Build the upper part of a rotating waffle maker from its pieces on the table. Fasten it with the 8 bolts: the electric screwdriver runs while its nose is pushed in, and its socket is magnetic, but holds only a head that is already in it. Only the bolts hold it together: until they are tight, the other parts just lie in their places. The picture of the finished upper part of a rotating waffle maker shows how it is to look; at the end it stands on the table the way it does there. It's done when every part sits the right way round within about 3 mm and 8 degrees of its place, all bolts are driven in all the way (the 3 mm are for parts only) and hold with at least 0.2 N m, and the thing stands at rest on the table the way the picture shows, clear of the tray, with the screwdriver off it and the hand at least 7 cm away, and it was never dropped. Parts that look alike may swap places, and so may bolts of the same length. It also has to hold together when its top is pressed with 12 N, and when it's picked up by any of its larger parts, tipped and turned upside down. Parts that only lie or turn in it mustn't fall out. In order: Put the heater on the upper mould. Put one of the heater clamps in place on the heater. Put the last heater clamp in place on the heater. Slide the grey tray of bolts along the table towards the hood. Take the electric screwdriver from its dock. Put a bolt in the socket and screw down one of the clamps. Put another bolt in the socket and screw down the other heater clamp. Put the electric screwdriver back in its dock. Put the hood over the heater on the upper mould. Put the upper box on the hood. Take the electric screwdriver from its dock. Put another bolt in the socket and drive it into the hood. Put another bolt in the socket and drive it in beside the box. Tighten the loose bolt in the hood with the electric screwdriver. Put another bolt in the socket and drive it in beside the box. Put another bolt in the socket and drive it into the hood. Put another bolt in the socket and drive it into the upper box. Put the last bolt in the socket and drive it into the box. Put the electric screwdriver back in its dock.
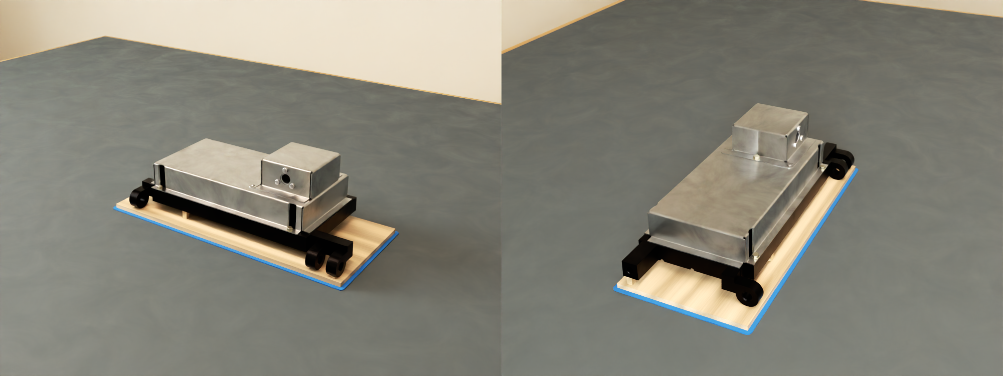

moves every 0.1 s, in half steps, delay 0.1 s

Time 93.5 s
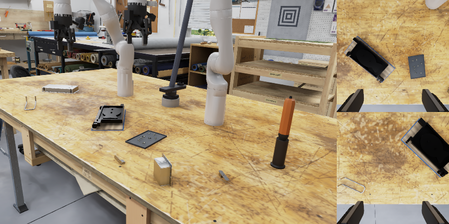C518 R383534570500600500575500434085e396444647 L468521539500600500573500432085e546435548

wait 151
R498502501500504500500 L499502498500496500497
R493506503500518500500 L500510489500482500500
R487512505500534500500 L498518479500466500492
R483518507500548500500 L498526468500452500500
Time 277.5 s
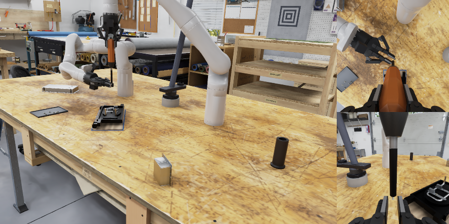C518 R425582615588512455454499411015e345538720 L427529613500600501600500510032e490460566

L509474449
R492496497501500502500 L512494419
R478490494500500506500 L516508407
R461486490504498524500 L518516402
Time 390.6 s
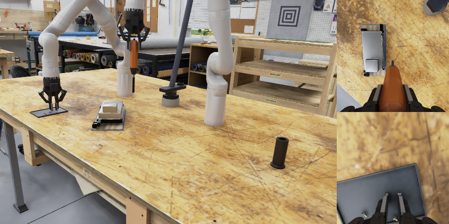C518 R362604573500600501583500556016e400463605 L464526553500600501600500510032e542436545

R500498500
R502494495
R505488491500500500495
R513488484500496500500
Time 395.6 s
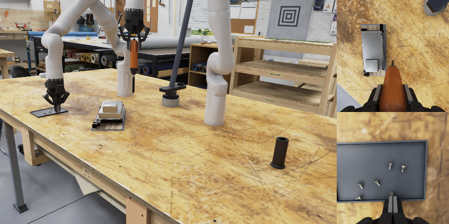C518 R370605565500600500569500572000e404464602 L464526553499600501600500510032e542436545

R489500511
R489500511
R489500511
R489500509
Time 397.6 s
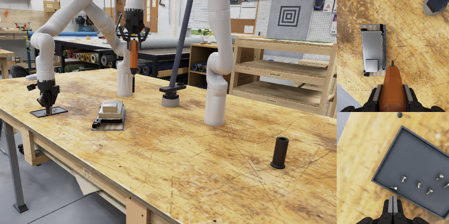C518 R364604554500600501521499598000e396469600 L464526553499600501600500510032e542436545

R487500501500502500500
R487500501500504500500
R487500499500506500500
R487500499500508500500
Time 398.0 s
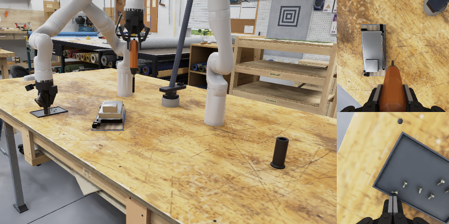C518 R362604553500600501523499597000e395470600 L464526553500600501600500510032e542436545

R485500500500508500500
R487500499500508500500
R487502501500510500500
R488500503500516500500
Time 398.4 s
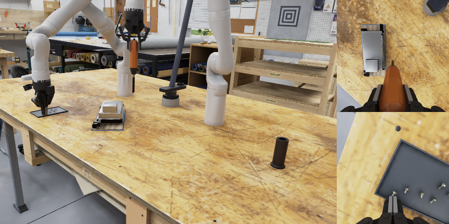C518 R359605553500600501530499595000e394471600 L464526553500600501600500510032e542436545

R488500503500520500500
R488500503500524500500
R489500505500526500500
R488500507500526500500
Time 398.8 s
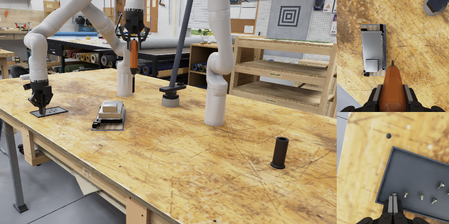C518 R356604554500600501546499589000e394472599 L464526553500600501600500510032e542436545

R488500507500526500500
R488500507500526500500
R491500504500524500500
R496498500500516500500
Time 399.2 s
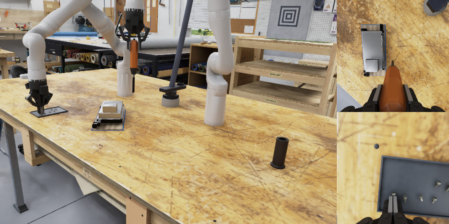C518 R354604556500600501560499580000e394472599 L464526553500600501600500510032e542436545

R503496497500508500500
R507490497
R512486497500498500500
R516486502500492500500
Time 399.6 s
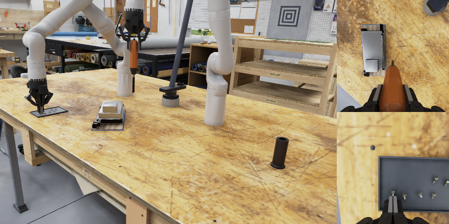C518 R354603555500600501564499577000e395472598 L464526553500600501600500510032e542436545

R521492509500486500500
R521498515500480500500
R519500514500480500500
R508498510
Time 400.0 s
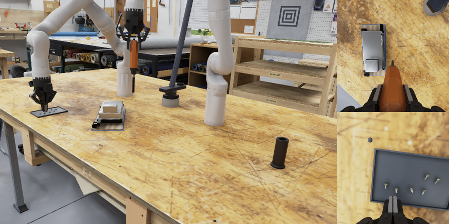C518 R359602557500600501555499583000e397469600 L464526553500600501600500510032e542436545

hold
R501500502500500500500
hold
hold
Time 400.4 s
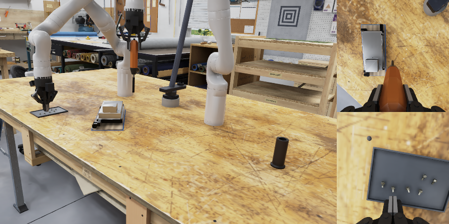C518 R359602558500600500553500585000e397467601 L464526553500600501600500510032e542436545

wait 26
R500500500500500500514
R500500500500500500508
hold
hold
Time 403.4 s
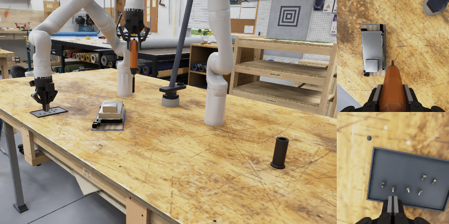C518 R359602558500600500553500585006e397467601 L464526553500600501600500510032e542436545

hold
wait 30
R500500500499500498500
R498502501494498492500
R494504502489498483500
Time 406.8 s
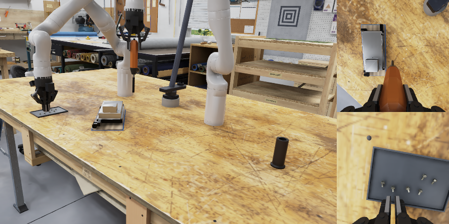C518 R360602558500600500553500585006e397467601 L464526553500600501600500510032e542436545

R495506504487498479500
R496504502488498481500
R498504501
R498504501
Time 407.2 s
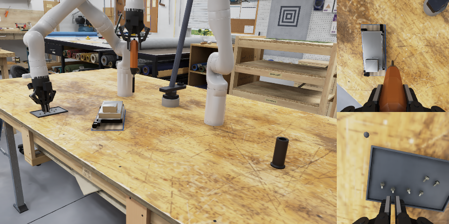C518 R358603558514599492551500586006e385469608 L464526553499600501600500510032e542436545

R504506498499500498500
R500508500
R498508501
R500506500
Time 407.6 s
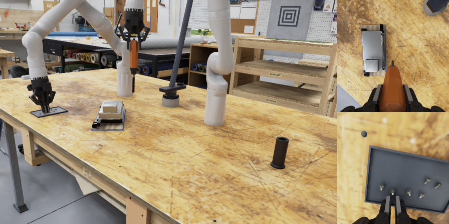C518 R359604559515599492551500586006e384470608 L464526553500600501600500510032e541436545

hold
R500504500
R498504501502500504500
R498504501506500510500
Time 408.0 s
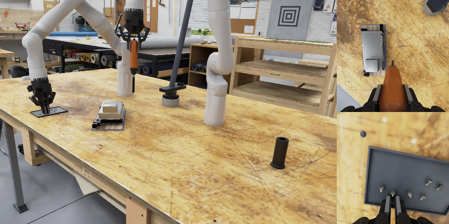C518 R358605559514599492551500586006e384470607 L464526553500600501600500510032e542436545

R500500500512500519500
R502502499516500524500
R501502497510500518500
R501502497e515500489
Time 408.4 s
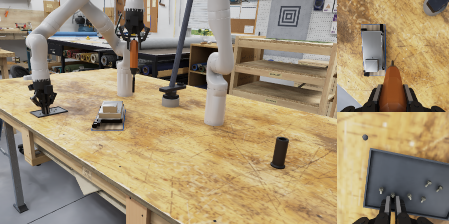C518 R358606558502600500551499586006e395470600 L464526553500600501600500510032e541436545

R499502503
L500498500
R502502499
R502502499502500499495
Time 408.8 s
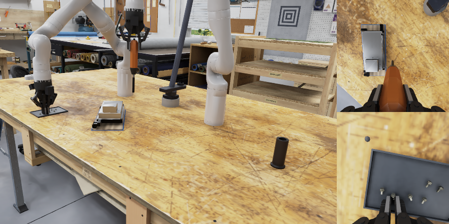C518 R358606559500600500552500586006e395469601 L464526553499600501600500510032e542436545

hold
R500502500500500500500
hold
hold
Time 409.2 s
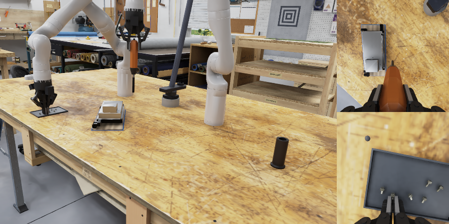C518 R358606558500600500551500586002e395470600 L464526553500600501600500510032e541436545

hold
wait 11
R501492502 L499486503
R502474504 L497472503
R510448509 L487466521
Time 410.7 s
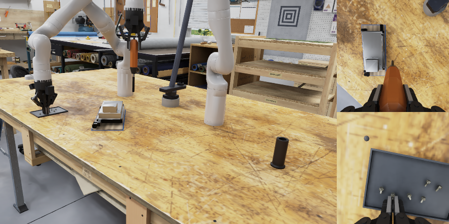C518 R359605559500600501552499586002e395470600 L463525553499600501600500510032e541436545

R524430521 L472474546
R541426535 L459486569
R550428547 L452494578
R558440556502498499500 L450500583
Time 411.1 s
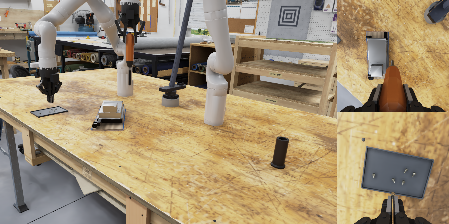C518 R365590564500600500552500586002e402460608 L457520564500600501599500510032e535437545

R567456563501494497500 L448500584
R567472563498486494500 L449500582
R562484556494478492500 L450498583
R550492547494472490500 L452500583
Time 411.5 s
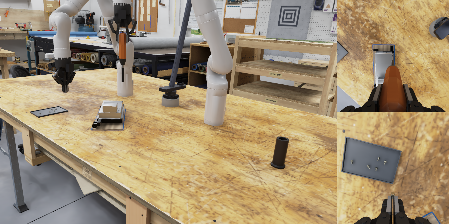C518 R378582577502600499545500589002e411448622 L446521581500600501599500510032e519442548

R540496533493466488500 L450500583
R528498525491464489500 L449500582
R524500521490464487500 L452500583
R520500516488466488500 L457500574
